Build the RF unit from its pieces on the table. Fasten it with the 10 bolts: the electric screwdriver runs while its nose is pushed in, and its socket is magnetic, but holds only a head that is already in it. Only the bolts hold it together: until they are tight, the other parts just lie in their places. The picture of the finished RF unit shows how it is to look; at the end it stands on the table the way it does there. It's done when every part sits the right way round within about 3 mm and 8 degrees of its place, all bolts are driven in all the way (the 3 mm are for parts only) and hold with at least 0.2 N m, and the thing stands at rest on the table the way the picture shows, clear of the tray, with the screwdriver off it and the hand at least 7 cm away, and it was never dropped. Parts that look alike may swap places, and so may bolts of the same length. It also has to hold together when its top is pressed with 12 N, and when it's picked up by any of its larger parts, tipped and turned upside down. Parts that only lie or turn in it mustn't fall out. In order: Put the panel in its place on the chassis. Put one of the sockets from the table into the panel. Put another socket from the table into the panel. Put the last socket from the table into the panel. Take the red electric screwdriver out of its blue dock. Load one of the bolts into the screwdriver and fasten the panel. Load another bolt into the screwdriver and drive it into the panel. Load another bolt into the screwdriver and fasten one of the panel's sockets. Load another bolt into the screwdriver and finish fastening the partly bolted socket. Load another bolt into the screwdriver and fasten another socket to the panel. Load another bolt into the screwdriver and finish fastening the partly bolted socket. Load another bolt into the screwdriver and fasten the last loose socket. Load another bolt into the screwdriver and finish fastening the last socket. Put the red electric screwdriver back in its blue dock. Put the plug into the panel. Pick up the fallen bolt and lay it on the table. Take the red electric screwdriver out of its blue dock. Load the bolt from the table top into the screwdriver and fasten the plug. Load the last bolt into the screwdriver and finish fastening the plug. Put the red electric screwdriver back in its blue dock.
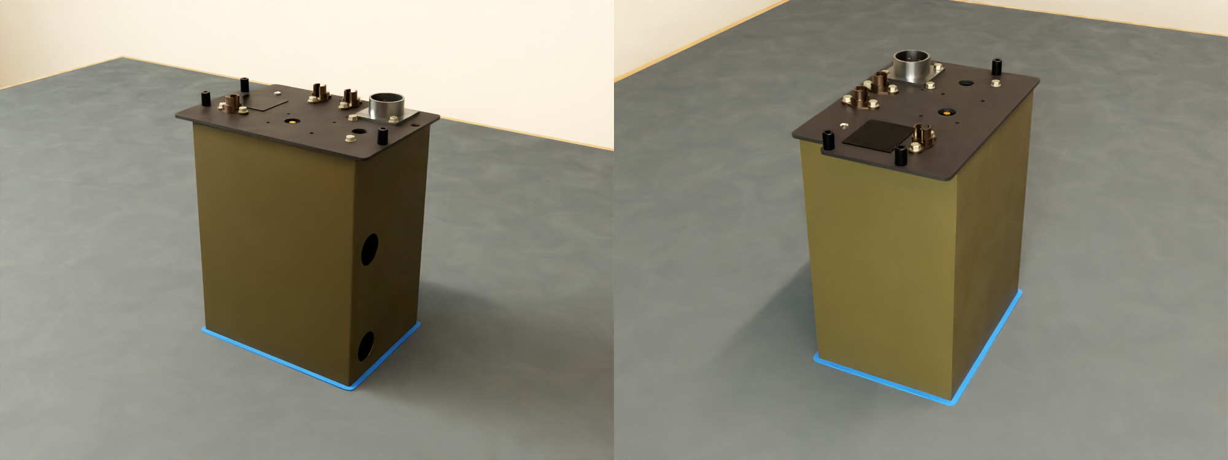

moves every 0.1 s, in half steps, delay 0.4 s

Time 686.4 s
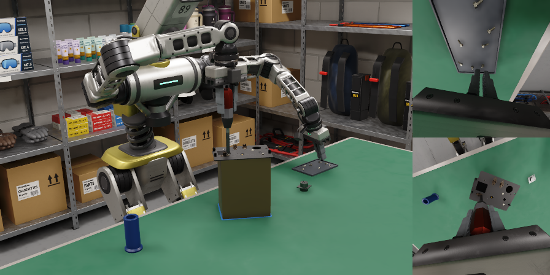C516 R510576589500600500581500558033e442533568 L603650690530595513460500592008e559570743

hold
hold
hold
hold
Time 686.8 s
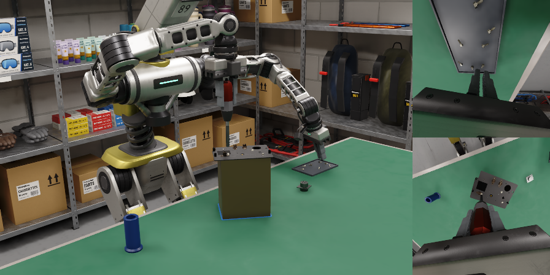C516 R510571589500600499581501558033e442530569 L603650690530595513460500592008e559570743

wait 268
R500502500
R500510500
R500518500
R500520500
R500516500
R500510500
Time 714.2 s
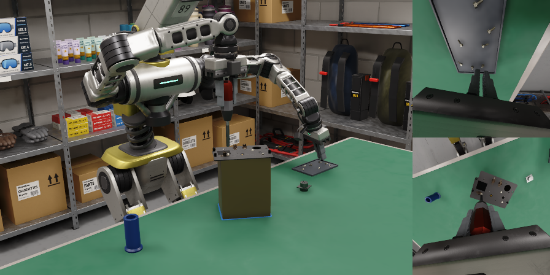C516 R510571589500600499581500558033e442530569 L603650690530595513460500592008e559570743

R500504500
R500502500
hold
R500500502
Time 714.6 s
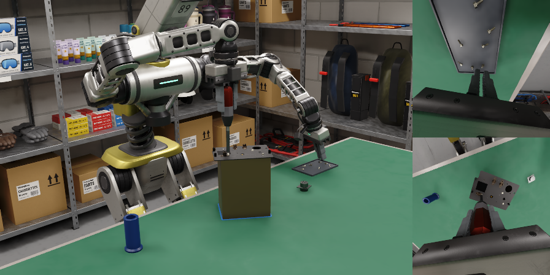C516 R510575589500600500581500558033e442532568 L603650690530595513460500592008e559570743

R498498502
hold
R496498500
R498500498
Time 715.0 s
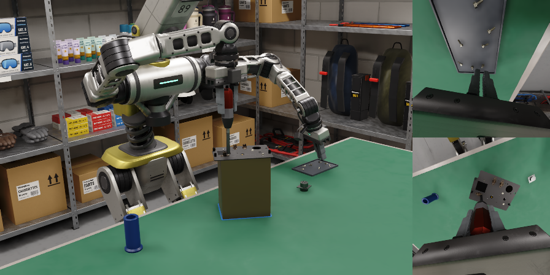C516 R510577589500600500581500558033e442533568 L603650690530595513460500592008e559570743

hold
R502500498
R502500498
R502502498
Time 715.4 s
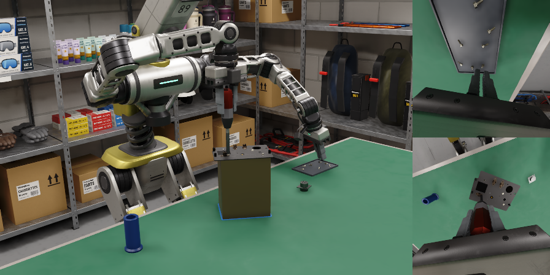C516 R510577589500600500581500558033e442533568 L603650690530595513460500592008e559570743

R502502500
hold
R500498502
R498500502
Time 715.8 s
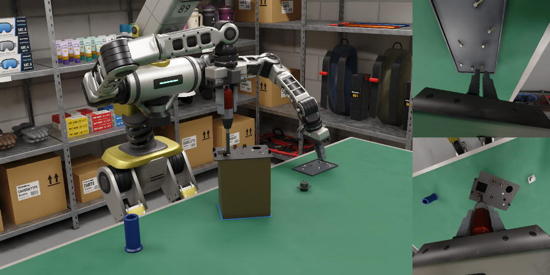C516 R510577589500600500581500558033e442533568 L603650690530595513460500592008e559570743

R496500500
hold
R500500496
hold
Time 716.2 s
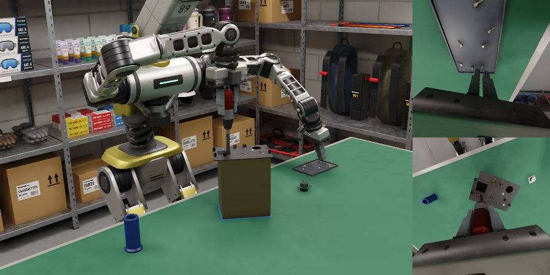C516 R510577589499600500581500558033e442533568 L603650690530595513460500592008e559570743

hold
R502502498
hold
R500504500
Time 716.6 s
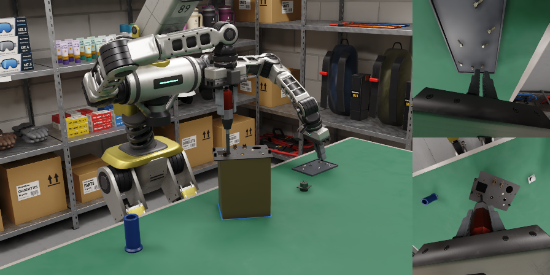C516 R510577589500600500581500558033e442533567 L603650690530595513460500592008e559570743

hold
hold
R500502498
hold
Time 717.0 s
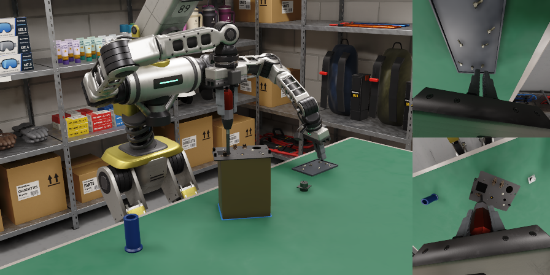C516 R510577589500600501581500558033e442533568 L603650690530595513460500592008e559570743

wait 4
R500504498
R500506498
R500508498
R500508498
R500508498
hold
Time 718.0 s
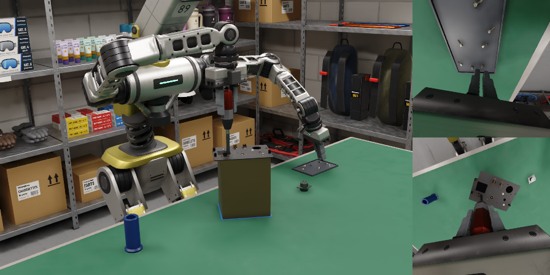C516 R510577589500600500581500558033e442533567 L603650690530595513460500592008e559570743

hold
hold
hold
hold
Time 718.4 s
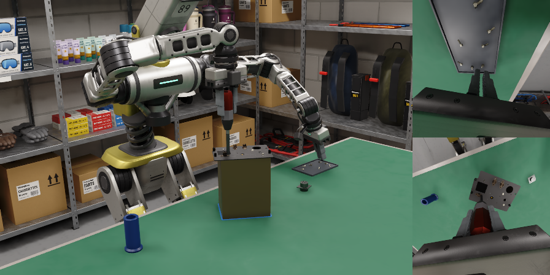C516 R510578589500600500581500558033e442534567 L603650690530595513460500592008e559570743

hold
hold
hold
hold
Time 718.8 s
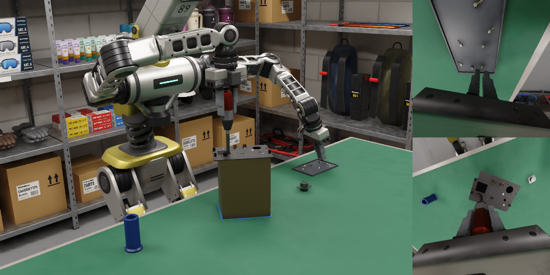C516 R510578589500600500581500558033e442534567 L603650690530595513460500592008e559570743

hold
hold
hold
hold
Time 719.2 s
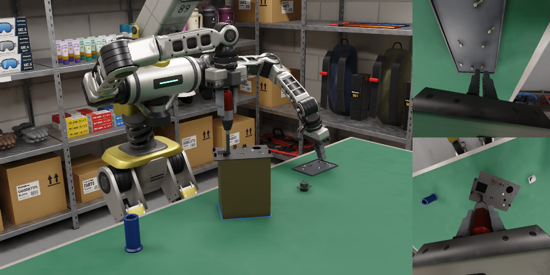C516 R510578589500600500581500558033e442534567 L603650690530595513460500592008e559570743

hold
hold
hold
hold
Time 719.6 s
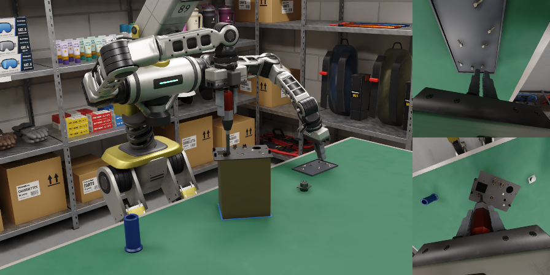C516 R510578589500600500581500558033e442534567 L603650690530595513460500592008e559570743

hold
hold
hold
hold
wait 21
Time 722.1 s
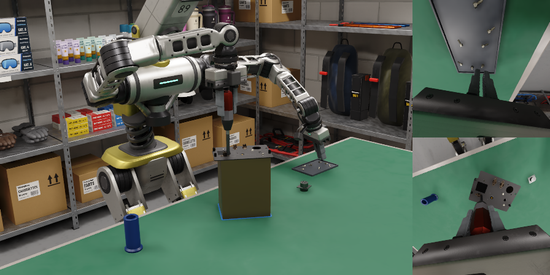C516 R510578589500600500581500558033e442534567 L603650690530595513460500592008e559570743

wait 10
R500506500
hold
hold
R500506500
R500508500
hold
hold
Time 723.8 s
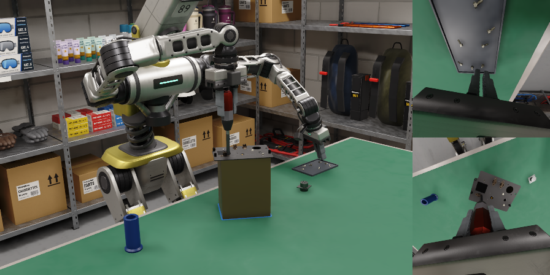C516 R510578589500600500581500558033e442534567 L603650690530595513460500592008e559570743

hold
hold
hold
hold
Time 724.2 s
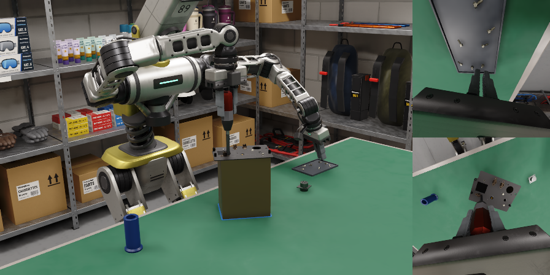C516 R510578589500600500581500558033e442534567 L603650690530595513460500592008e559570743

hold
hold
hold
hold
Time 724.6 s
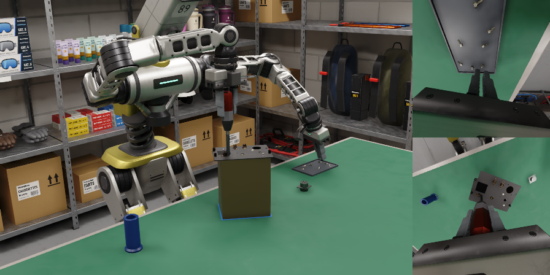C516 R510578589500600500581500558033e442534567 L603650690530595513460500592008e559570743

hold
hold
hold
hold
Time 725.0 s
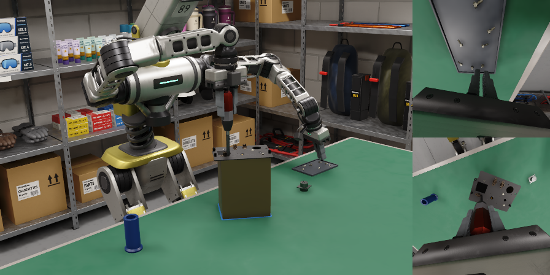C516 R510578589500600500581500558033e442534567 L603650690530595513460500592008e559570743

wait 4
R500506500
R500508500
hold
hold
R502508500
hold
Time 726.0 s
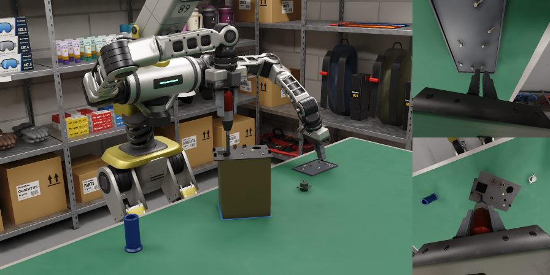C516 R510578589500600500581500558033e442534567 L603650690530595513460500592008e559570743

R500508498
R500508498
R500510498
hold
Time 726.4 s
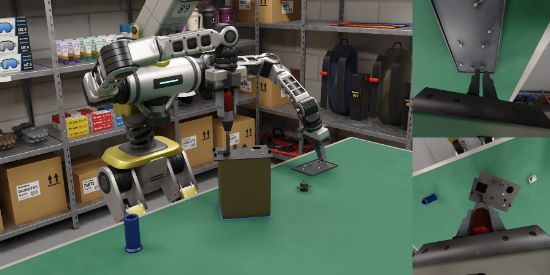C516 R510579589500600500581500558033e442534567 L603650690530595513460500592008e559570743

hold
R500510498
hold
hold
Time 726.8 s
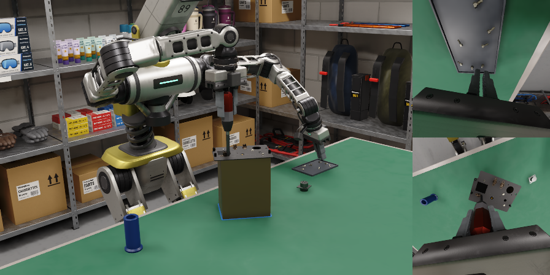C516 R510579589500600500581500558033e442534567 L603650690530595513460500592008e559570743

hold
hold
hold
hold
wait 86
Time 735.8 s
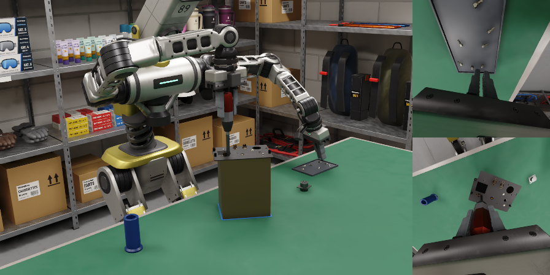C516 R510579589500600500581500558033e442534567 L603650690530595513460500592008e559570743

hold
hold
hold
hold
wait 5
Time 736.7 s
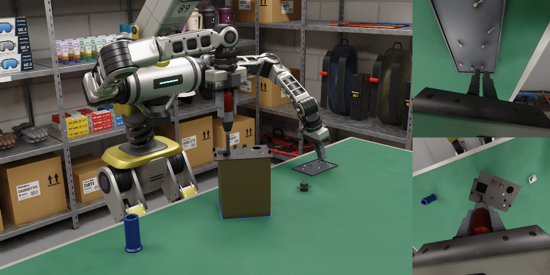C516 R510579589500600500581500558033e442534567 L603650690530595513460500592008e559570743

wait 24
R500508498 L500504500
R502504498 L502510498500502500500
R502500498 L502514498
R500496498 L502514500500502500500
R500492498 L502512500500502500500
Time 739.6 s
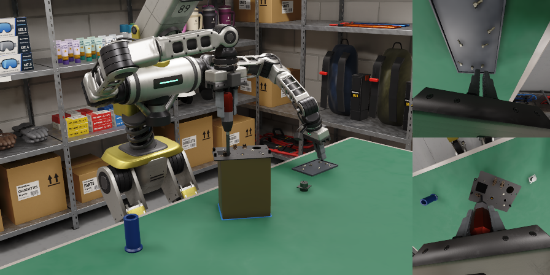C516 R510579589500600500581500558033e442534567 L603650690530595513460500592008e559570743

R498488498 L500508500
R498476498 L500504500
R498464498
R500468502
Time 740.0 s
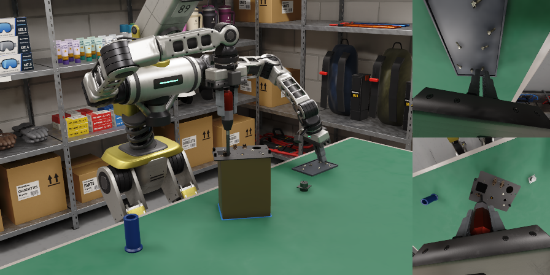C516 R510578589500600500581500558033e442534567 L604653690530595513461500592008e559571742

R500476502
R500486502
hold
hold
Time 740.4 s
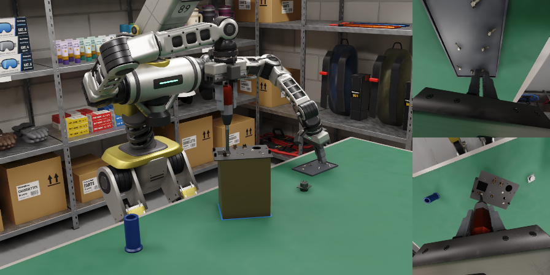C516 R510573589500600499581500558033e442532568 L604654690530595512462500592008e560572742

R500498500
hold
hold
hold
L500502500500500500492
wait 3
